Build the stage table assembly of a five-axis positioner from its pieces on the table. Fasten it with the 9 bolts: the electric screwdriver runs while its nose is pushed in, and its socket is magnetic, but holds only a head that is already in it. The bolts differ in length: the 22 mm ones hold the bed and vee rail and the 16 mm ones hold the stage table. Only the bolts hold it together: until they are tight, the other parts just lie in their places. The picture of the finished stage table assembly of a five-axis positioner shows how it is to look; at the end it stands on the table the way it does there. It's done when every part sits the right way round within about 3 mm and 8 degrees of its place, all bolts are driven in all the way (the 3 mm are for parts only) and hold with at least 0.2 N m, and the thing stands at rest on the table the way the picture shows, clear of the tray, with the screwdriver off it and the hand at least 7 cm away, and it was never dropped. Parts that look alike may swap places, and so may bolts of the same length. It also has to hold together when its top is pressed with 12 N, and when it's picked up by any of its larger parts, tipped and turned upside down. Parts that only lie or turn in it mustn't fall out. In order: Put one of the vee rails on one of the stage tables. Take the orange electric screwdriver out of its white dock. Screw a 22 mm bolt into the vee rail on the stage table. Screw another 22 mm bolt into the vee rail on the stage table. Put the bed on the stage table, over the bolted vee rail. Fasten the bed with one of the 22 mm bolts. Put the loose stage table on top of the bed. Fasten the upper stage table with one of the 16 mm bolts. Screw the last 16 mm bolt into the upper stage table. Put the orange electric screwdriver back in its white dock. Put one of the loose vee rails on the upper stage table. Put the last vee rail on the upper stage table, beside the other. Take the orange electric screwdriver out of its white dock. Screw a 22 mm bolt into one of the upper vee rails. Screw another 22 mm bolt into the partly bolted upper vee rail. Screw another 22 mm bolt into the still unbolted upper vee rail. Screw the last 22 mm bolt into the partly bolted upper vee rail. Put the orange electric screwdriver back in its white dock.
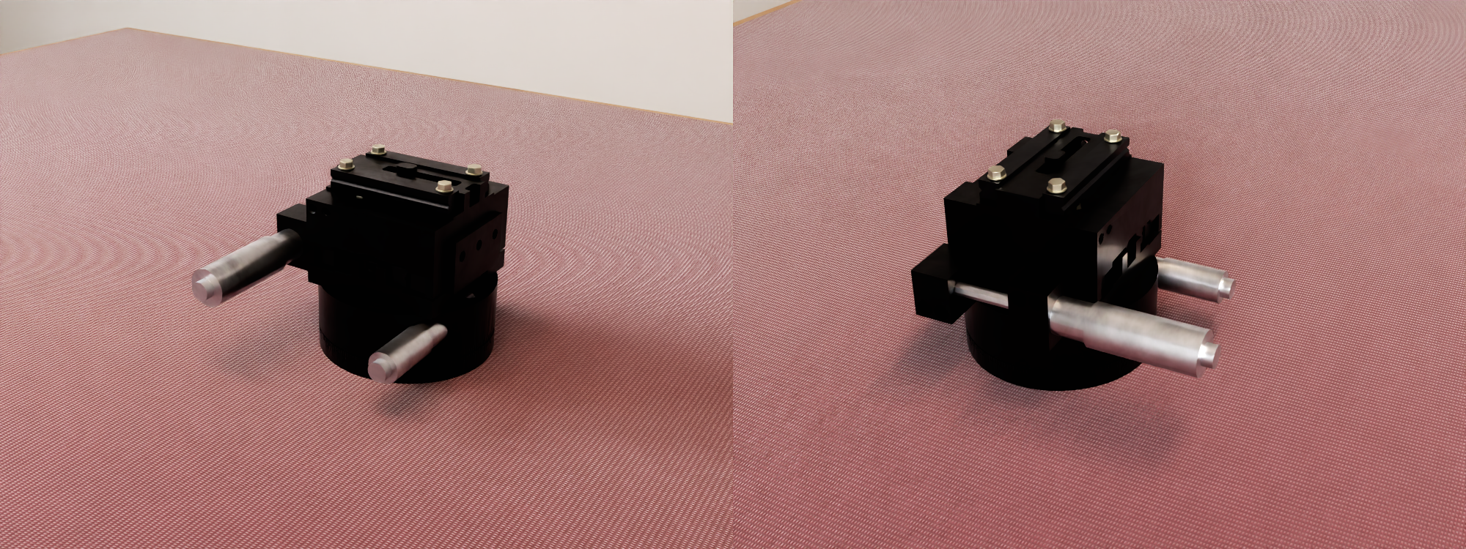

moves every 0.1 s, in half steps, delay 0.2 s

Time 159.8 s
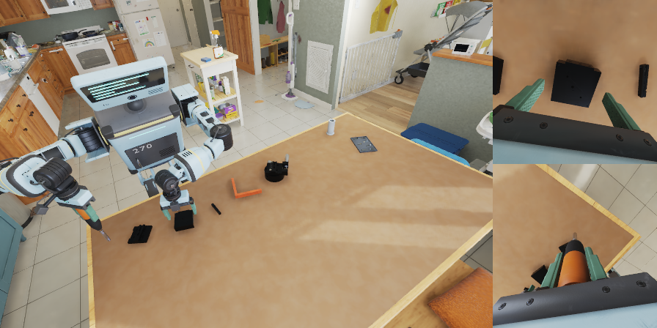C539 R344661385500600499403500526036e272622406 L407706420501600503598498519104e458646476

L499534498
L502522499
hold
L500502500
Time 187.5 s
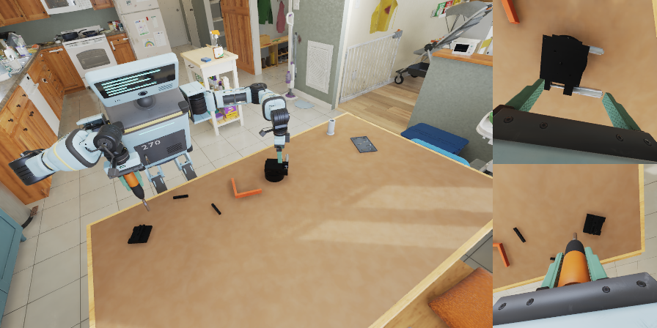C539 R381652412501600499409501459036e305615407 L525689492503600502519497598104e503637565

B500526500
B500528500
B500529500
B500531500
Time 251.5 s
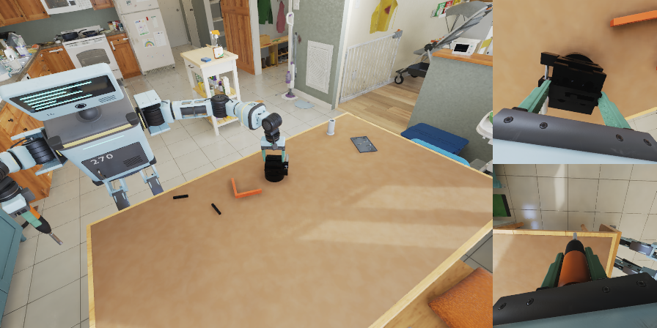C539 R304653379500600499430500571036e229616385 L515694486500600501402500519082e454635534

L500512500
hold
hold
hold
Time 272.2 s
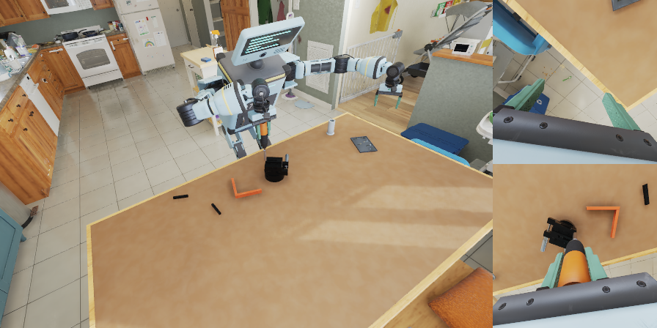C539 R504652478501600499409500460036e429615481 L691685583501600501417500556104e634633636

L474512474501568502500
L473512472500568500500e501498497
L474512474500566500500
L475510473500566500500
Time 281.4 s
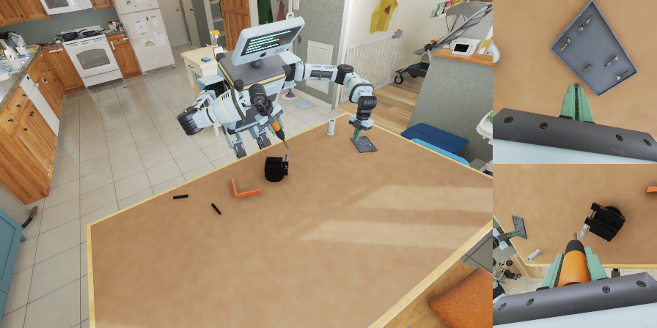C539 R522651488538591519417542464036e428624480 L632705535486599491564502423003e633642614

L422480472506440525500
L422480472506440525500
L422482472509440525500
L423482473512442526500
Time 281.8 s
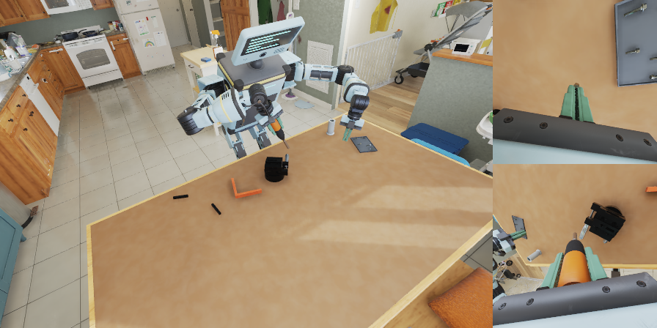C539 R522651488538591519417542464036e428624480 L615700528476596485590517461003e633642612

L425482472513444527500e497502481
Re498494501 L425484472514442529500
L423484473517442530500
L423482473517444530500
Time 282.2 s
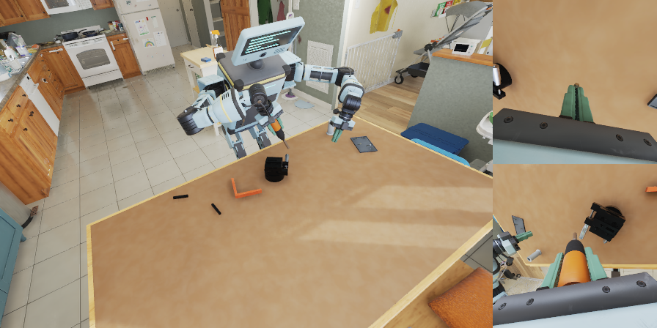C539 R522651488538591519417542464036e428625480 L598697522465592480593536505003e632643608

L423486473519446530500
L426482469519448530500
L428484470522448531500
L429484472523448533500
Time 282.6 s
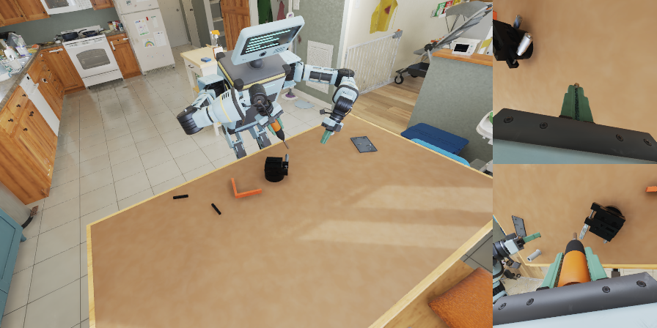C539 R522651488538591519417542464036e428624480 L581693516455586475571551548003e630644602

L429486472524450534500e490506470
L427490471526452536500
L428490473527454535500
L429488474530454535500
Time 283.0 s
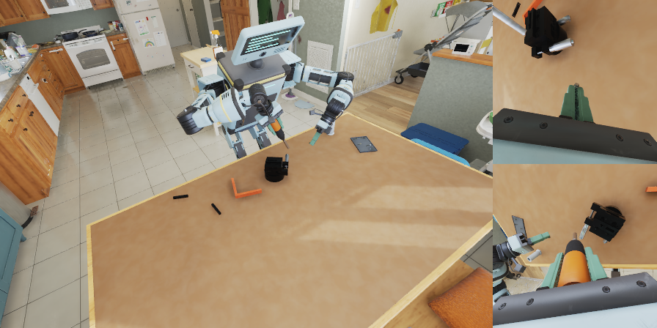C539 R522651488538591519417542464036e428624480 L565690509446578470533553579003e628646595

L434490476531454537500
L439490475531456537500e484506472
L444492476531460537500
L451494479531462537500
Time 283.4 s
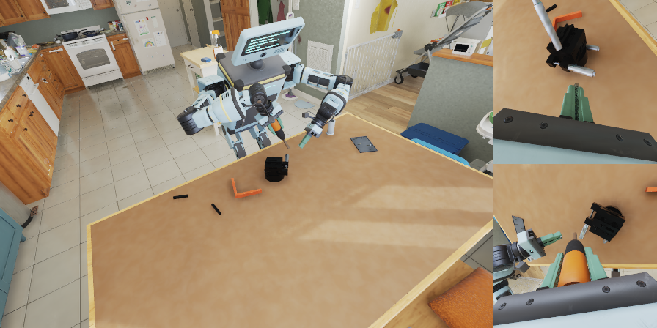C539 R522651488538591519417542464036e428624480 L549687503437569466489536593003e624648588

L461498484528468532500
L474500488521478522500
L484500494513486513500
hold
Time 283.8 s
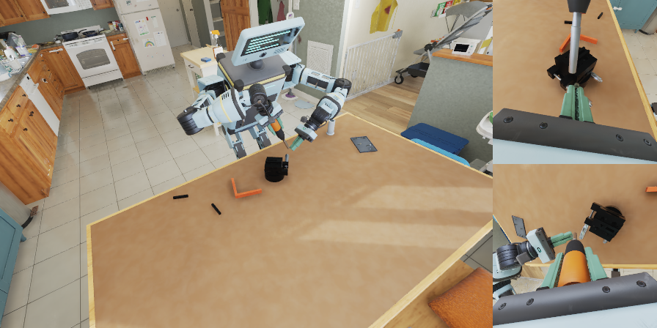C539 R522651488538591519417542464036e428624480 L538686498429560462457507590003e621651583

hold
hold
hold
hold
hold
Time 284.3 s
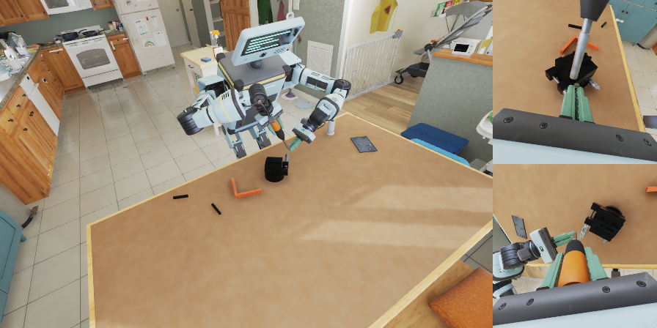C539 R522651488538591519417542464036e428624480 L536686498428558461452499588003e620651582

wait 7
R499504510
R501510521
R501510516
R502504506502502499500 L500498500
R501502502503506501500 L500498500
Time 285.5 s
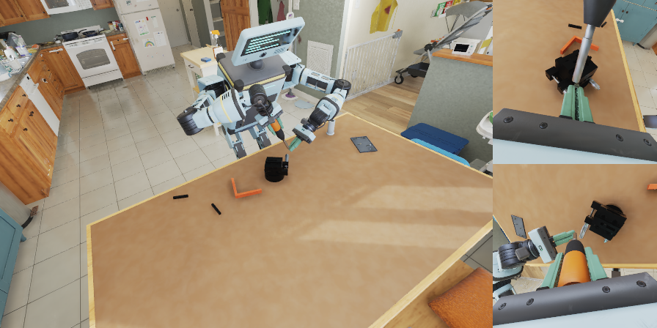C539 R522653490538591519417542464036e428625480 L537686498428558461452499588003e620651582

R501502502505512504500
R501500502508516505500e500492500 L500498500499500503500
R501500502508518505500 Le500498500
R500500500510524505500
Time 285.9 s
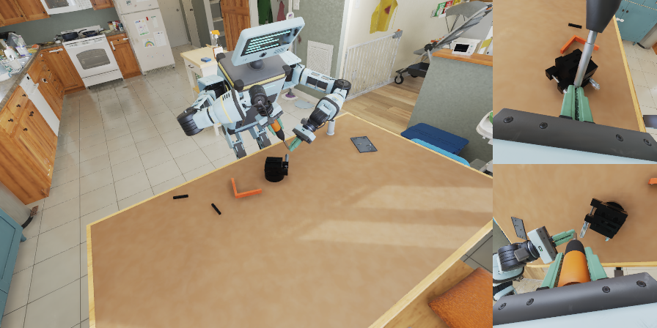C539 R522653490538591519415542469036e428625480 L537687498429558461452499588003e620651582

R500498500510530505500 L499494498
R500506500514532507500
R500500500514532507500
R501500502512532507500
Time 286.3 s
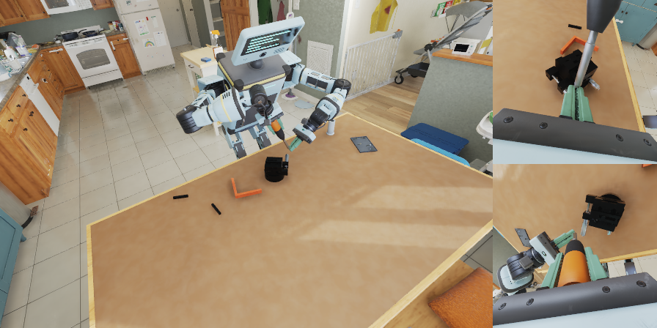C539 R522654490538591519409540488036e427623481 L537687498428558461452498588003e620651582

R501500502512532507500
R500500500512532507500
R500502500514532507500
R500502500514532507500
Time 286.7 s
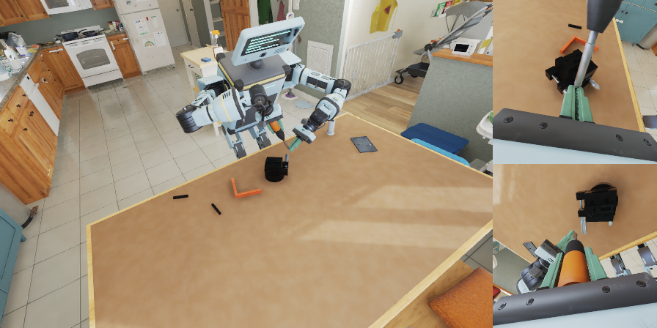C539 R522653490537591519407535515036e427622481 L537687498428558461452498588003e620651582

R501500502512532507500
R501500502512532507500
R500500500513532509500
R500502500514532507500
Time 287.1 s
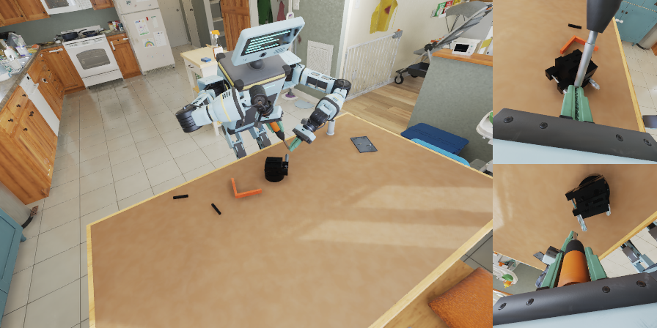C539 R522653490537591520413527541036e427621481 L537687498428558461452498588002e620651582

R500502500512532507500
R501502502512530507500
R501502502510526505500
R501502502507516503500
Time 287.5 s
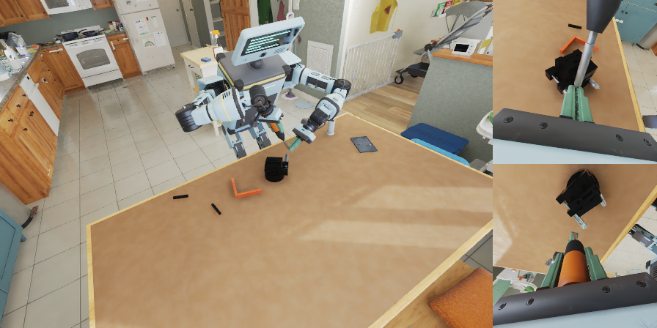C539 R522653490537591519425517564036e426621481 L537687498428558461452498588002e620651582

hold
hold
hold
hold
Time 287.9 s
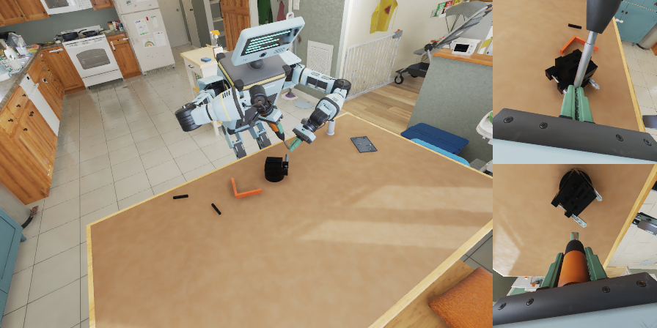C539 R522654490537591519433511574036e426620481 L537687498428558461452498588003e620651582

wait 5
R500500500500498500500
R500500500497494499500
R500500500496490498500
R501500502496486498500
R501500502493484497500
R501502502492480495500e500496500
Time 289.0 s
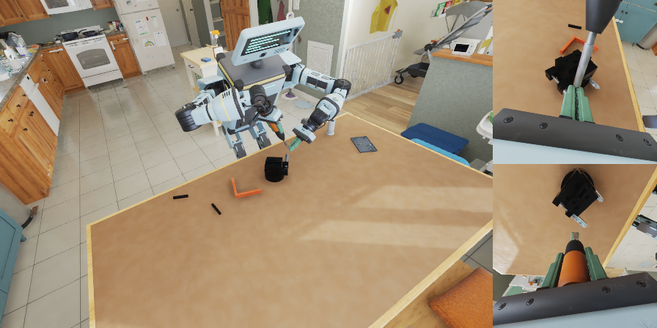C539 R522653490537591519430513571036e426621481 L537686498428558461452498588003e620651582

R500500500490474495500
R498498501488468493500
R498498501488468493500
R500498500487468494500
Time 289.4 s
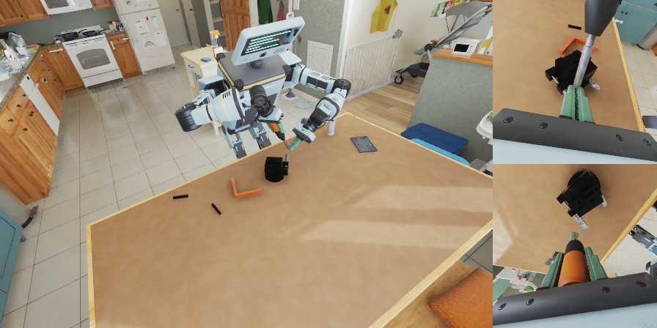C539 R523654490537591519421520558036e426620481 L536686498428557461452499588003e620651582

R500498500487468494500
R498498501488468493500
R499498503488468493500
R499498503487468494500
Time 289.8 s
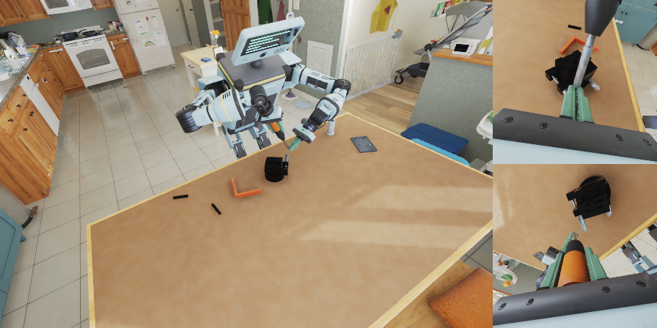C539 R523654490537591519411529534036e427622481 L536686498428557461452499588002e620651582

R501496502488468493500
R500498500488468493500
R498498501488468493500
R498498501488468493500e500498500
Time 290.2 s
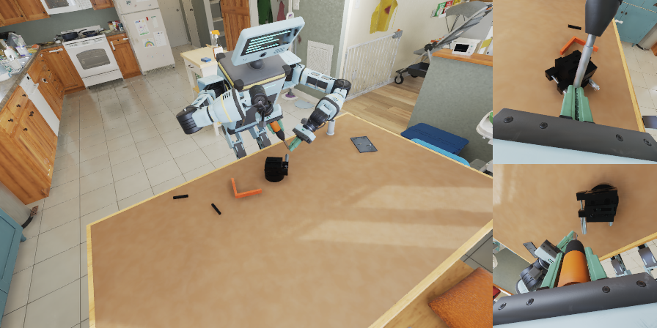C539 R523654491538591519407537508036e427623481 L536686498428557461452498588002e620651582

R498498501488468493500
R500498500488468493500
R500496500490470495500
R500498500491476497500
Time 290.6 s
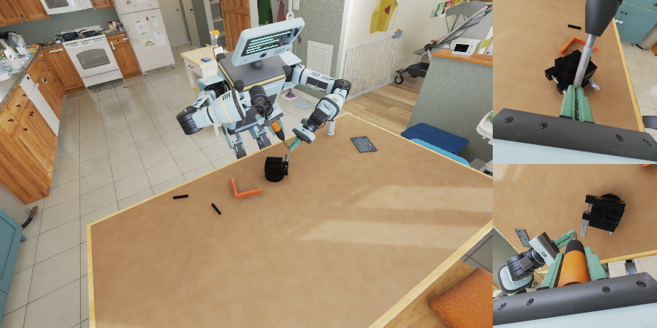C539 R523654491538591519411541482036e427624480 L536686498428557461452498588003e620651582

R498498501496486498500
hold
R498498501500500500500
hold
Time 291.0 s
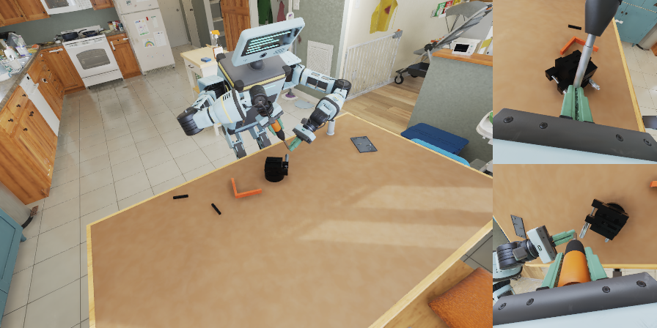C539 R523654490538590519417543464036e428625480 L537686498428557461452498588002e620651582

hold
hold
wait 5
R500498500501500502500
hold
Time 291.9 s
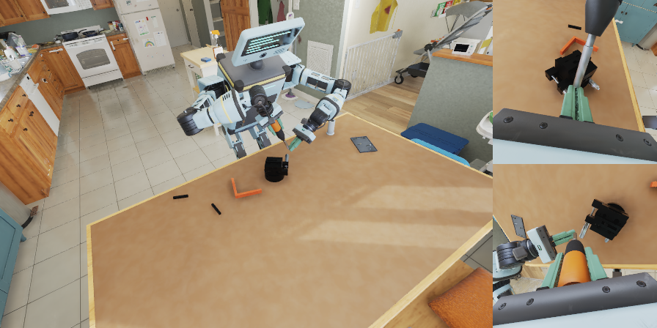C539 R523654490538590519417543464036e427625480 L536686498428557461452498588002e620651582

hold
R498498501
hold
hold
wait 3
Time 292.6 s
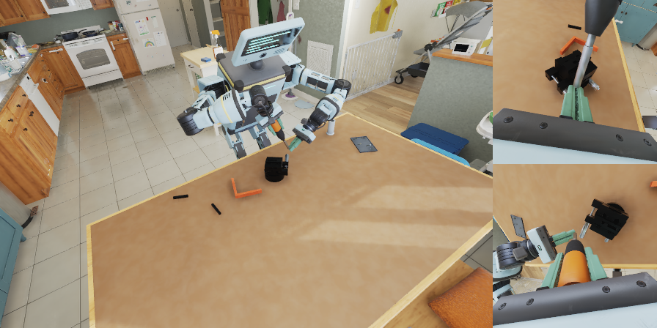C539 R523654490538591519417542464036e428625480 L536686498428557461452498588002e620651582

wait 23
L500500500500500500515
L500500500500500500513
hold
hold
hold
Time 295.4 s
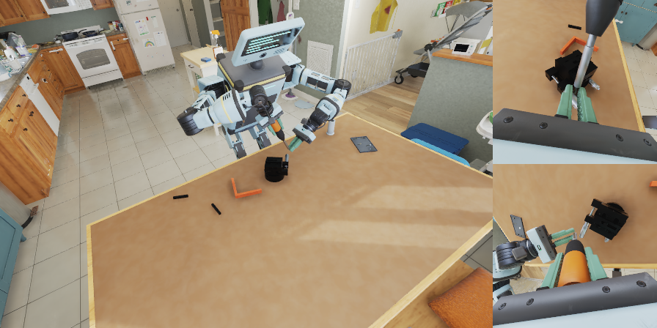C539 R522654491537591519417542464036e428625480 L537686498428557461452498588015e620651582

L513492509498502497500
L531482518493506493500
R500496500502508503500 L550484522485516484500
R498494501505520511500 L562494527474528471500
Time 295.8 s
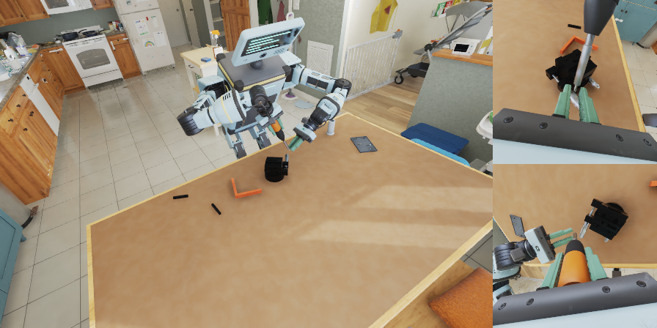C539 R522654490537591519417542464036e428625480 L538685499428558461453501588015e621651583

R497494499505534518500 L569502527467536464500
R496494498505546523500 L571510526466540462500e517486534
R497492499506552525500 L569512527469542463500
R497492499506556525500 L572512527471544462500
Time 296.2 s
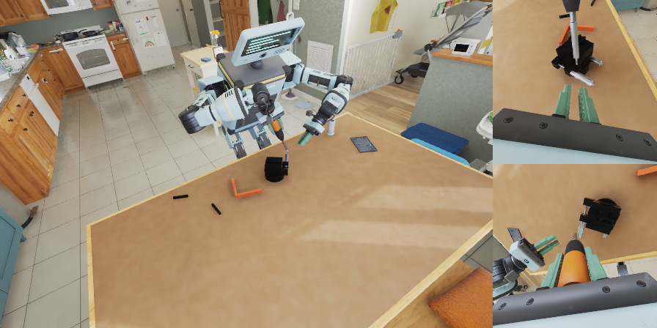C539 R522653490531594515407534483036e430623480 L553684504434566464477528593015e626649591

R497492499504558524500e528466503 L572516527471546462500
R497490499501558523500 L570516524472548463500
R497492499498558523500 L568518525473550465500
R496496498497558521500 L569520527474550467500
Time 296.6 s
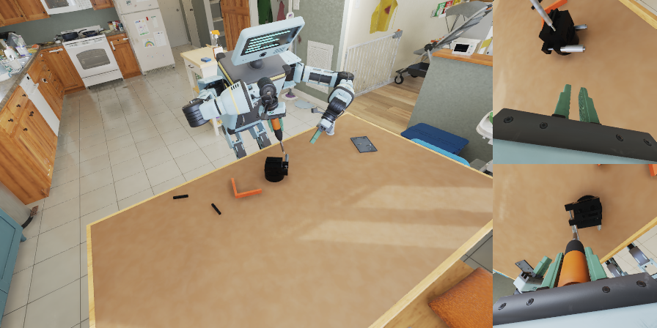C539 R521652490518598508405515525036e435616481 L568687510443576468519550585015e629646599

R496494498496556519500e524470508 L568518525477550467500
R494498499495552518500 L568518525477552467504e509492521
R496512500495534510500 L567516523478554469500
R501528502498514504500 L566514522479554468497
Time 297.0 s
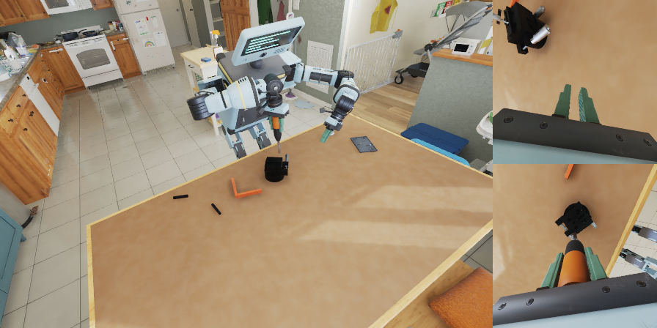C539 R520652489504600501423502564036e442609482 L583692516452584473561554558017e631646604

R501528502 L566520524482554469500
R500510500 L568518525483556470500
L568518525484558472500
L566518524487558473500e502492511
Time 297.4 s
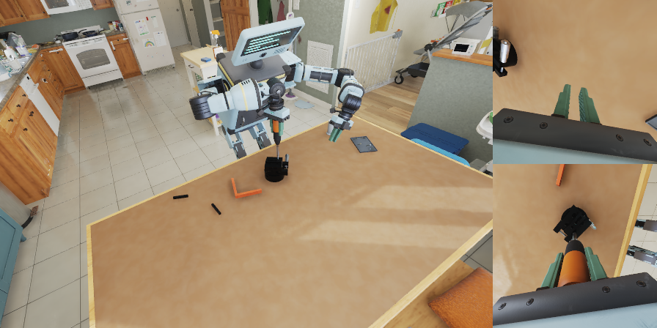C539 R520657490500600499431501572036e444609482 L598695521462590478589542518016e632644609

L565520523490560473500
L563522524490560473500
L561524525491560475500
L562520522492560477500
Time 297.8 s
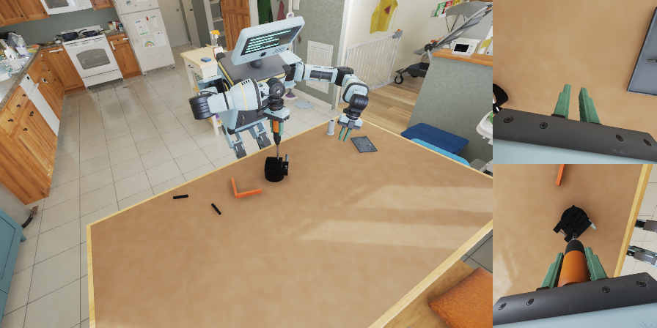C539 R520657490500600499430501572036e444609482 L613699527472595484594522473016e633643611

L561520520495562477500
L556520521498562478500e503492501
L553518520499562479500
L552516519500562481500
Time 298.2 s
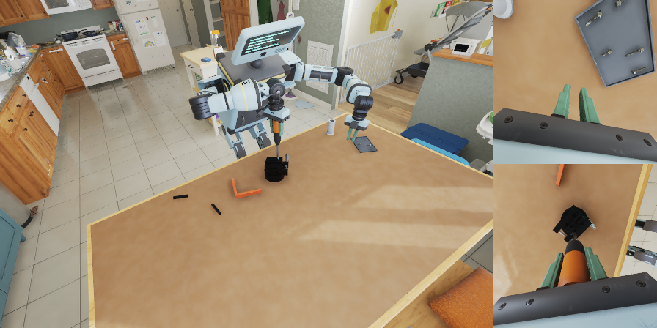C539 R520657490500600499430501572036e443609482 L627704532483598489573505432016e633644613

L547518517503562482500
L540520517505560482500
L529516512503550486500
L516514506503538491500
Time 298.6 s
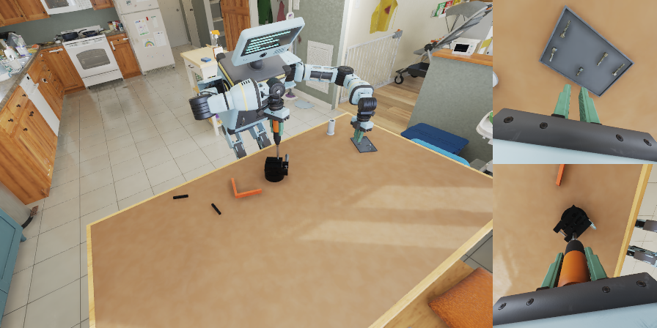C539 R520656490500600499430501572036e444610482 L638708536494600496534498406016e633643613

L507510503503522493500
hold
hold
hold
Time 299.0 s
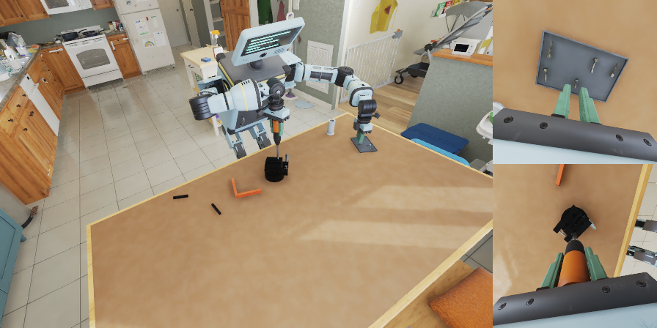C539 R520657490500600500430501572036e444610482 L641711537500600499510499401016e633644612

hold
hold
hold
hold
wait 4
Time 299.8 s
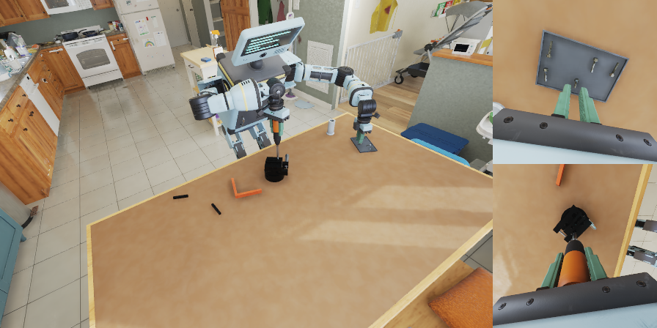C539 R520657490500600500430501572036e444610482 L641711537500600499510499401016e633644612

hold
hold
hold
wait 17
R500500500
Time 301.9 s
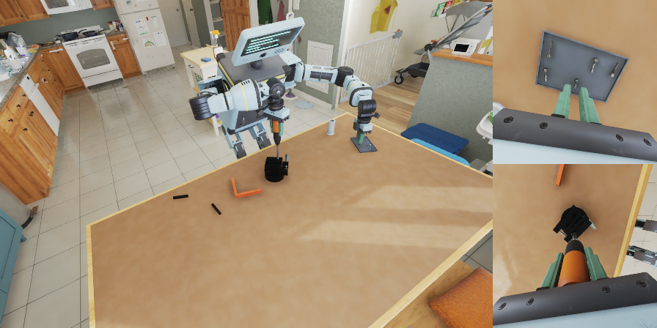C539 R520657490500600500430501572036e444610482 L641711537500600499510499401016e633644612

R499506498
R499510498
R499508498
R500504500
R500504500498502501500
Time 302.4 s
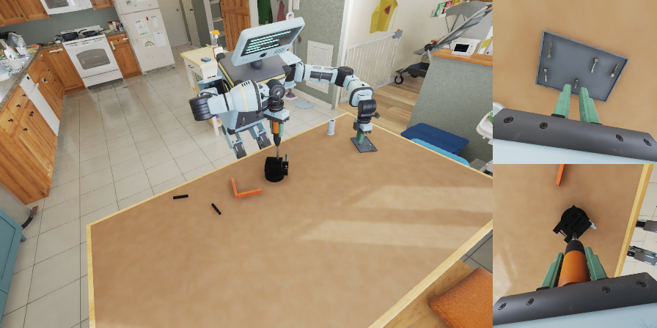C539 R520658489500600500430500572036e443610482 L641711537500600499510499401016e633644612

R500508500
R499510498500500500500 L500500500
R499510498
hold
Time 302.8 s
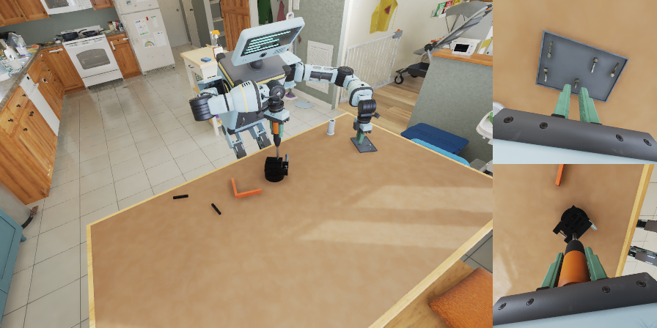C539 R520659489500600499431501572036e444611481 L641711537500600499511499401016e633644612

hold
hold
hold
hold
hold
